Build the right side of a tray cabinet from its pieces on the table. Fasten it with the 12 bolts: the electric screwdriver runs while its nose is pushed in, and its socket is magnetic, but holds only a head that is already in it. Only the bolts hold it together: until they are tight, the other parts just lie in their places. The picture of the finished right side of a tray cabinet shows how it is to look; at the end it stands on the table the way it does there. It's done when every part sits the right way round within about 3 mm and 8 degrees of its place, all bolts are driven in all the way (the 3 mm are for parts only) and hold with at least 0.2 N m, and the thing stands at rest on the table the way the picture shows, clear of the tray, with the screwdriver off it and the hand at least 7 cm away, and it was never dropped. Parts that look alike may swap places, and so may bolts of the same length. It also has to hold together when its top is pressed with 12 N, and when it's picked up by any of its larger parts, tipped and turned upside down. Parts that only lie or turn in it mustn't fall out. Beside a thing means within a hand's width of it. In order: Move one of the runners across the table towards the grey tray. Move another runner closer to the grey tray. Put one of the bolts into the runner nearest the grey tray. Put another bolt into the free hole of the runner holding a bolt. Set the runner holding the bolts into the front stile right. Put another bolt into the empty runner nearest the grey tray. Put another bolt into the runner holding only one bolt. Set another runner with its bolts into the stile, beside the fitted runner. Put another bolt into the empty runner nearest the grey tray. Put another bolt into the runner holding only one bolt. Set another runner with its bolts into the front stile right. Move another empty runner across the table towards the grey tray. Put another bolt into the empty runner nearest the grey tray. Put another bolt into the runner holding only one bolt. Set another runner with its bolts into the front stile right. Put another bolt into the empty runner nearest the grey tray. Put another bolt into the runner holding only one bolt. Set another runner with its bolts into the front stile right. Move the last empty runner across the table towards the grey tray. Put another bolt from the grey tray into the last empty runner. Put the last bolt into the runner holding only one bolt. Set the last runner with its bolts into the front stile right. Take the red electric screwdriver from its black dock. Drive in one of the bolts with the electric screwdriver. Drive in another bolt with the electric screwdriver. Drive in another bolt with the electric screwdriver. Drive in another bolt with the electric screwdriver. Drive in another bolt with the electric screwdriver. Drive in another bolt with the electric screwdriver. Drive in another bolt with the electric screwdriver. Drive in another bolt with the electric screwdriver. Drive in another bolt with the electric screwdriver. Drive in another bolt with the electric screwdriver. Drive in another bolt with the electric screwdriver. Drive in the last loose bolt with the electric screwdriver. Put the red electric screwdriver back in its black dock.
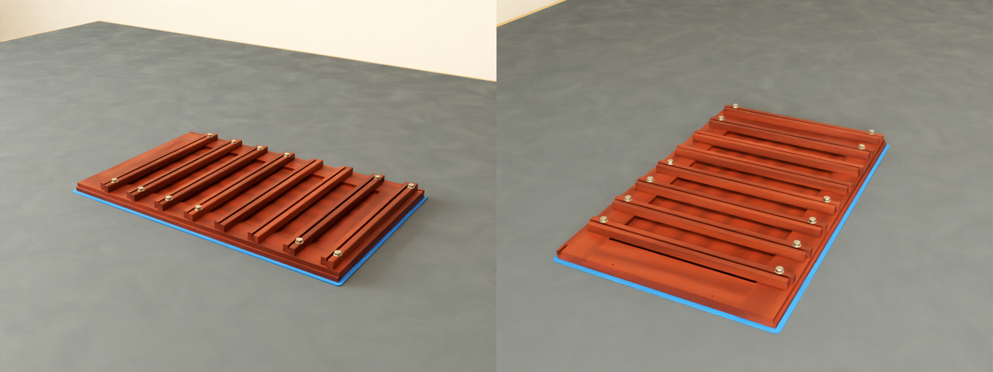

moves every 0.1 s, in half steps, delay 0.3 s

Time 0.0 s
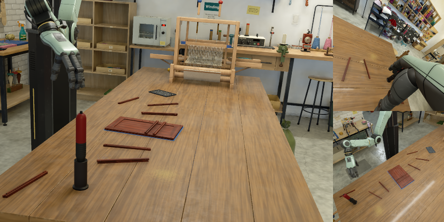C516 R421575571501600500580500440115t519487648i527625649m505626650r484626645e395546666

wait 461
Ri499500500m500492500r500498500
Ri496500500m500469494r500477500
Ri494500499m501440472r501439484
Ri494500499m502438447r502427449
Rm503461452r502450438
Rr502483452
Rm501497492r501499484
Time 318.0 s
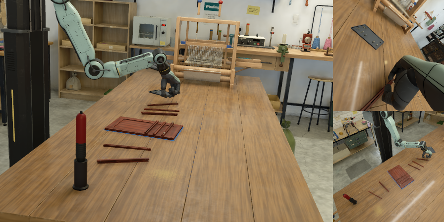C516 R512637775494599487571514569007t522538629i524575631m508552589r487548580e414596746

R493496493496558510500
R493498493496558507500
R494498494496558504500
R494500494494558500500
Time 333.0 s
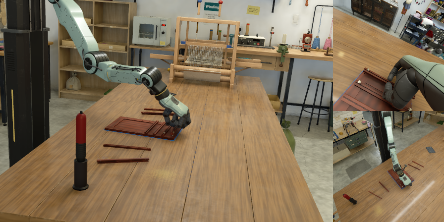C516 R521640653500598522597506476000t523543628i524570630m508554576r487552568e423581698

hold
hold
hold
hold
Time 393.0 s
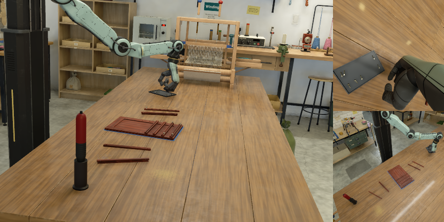C516 R502631813434575510567564463003t522540628i524572630m507553589r487549580e441569776

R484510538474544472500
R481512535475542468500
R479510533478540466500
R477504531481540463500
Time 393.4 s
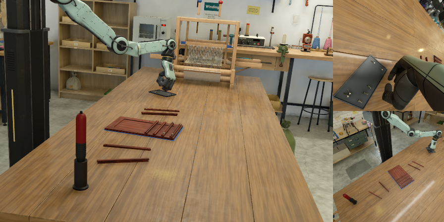C516 R500634822452587512557542429003t522540628i524572630m507553589r487549580e436568785

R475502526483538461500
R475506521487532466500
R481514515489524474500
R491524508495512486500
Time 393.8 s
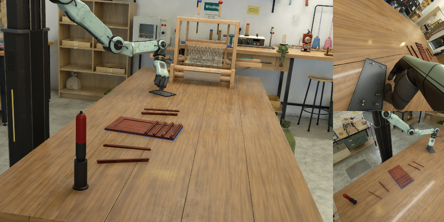C516 R497636829480598508538515409003t522540628i524572630m507553589r487549580e429569793

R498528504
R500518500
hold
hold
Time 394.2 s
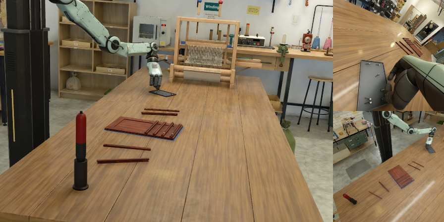C516 R494640832501600502523502403003t522540628i524572630m507553589r487549580e424569798

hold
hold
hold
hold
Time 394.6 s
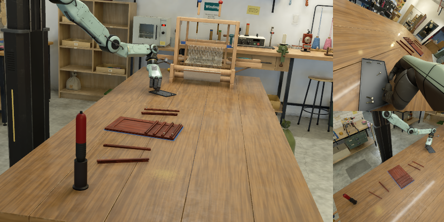C516 R494641832501600502523502403003t522540628i524572630m507553589r487549580e425569798

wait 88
R503496497501492501500
R506492497504482504500t500501500
R510490496508470506500
R517486495511458506500
R519486493511450506500t501502499i501498499m500500499r500500499
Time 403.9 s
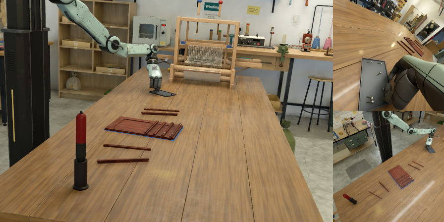C516 R494641832500600503525503403003t522540628i524572630m507553589r487549580e424570797

R519488493510448504500t500499500i500499500m501500500r499500500
R517492492507446502500t500501499i500498499m500500499r500500499
R517496492503446497500t500503499i500497499m500500496r500500496
R516498490500446494500t501505498i501495498
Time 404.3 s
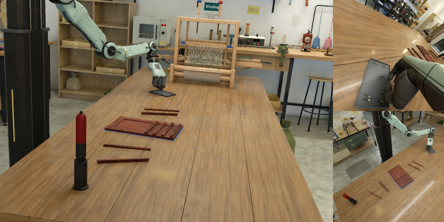C516 R497638831493599509552511415002t522541628i524572630m508553589r487549580e420579790

R514498489499446493500t501505499m500500496
R512498489499448490500t500498502i500502502m500500503r500500504
R512498489496450487500m500499504
R510504490495458489500
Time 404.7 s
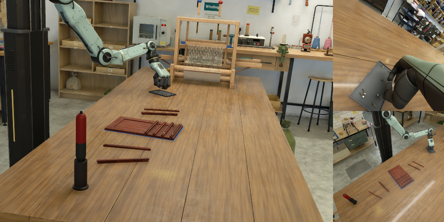C516 R501637830490599508582513444000t522544627i525569629m508553586r487549576e416586782

R507512493495470491500m500500502r500500501
R503524497499484496500
R500528500
R500516500
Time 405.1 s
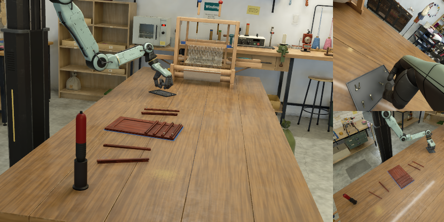C516 R504637827496600502597505478000t522543629i525570631m508552589r487549580e411592774

hold
R500500500
hold
hold
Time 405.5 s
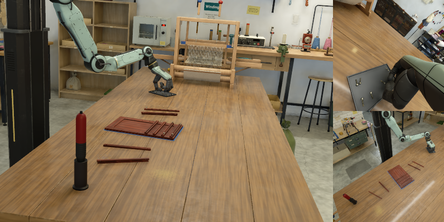C516 R504641827497600501599503485000t522542629i525570631m508552589r487548580e409593772

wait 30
R500500503
R501504510
R501510516
R500512514500500497500
R498514510
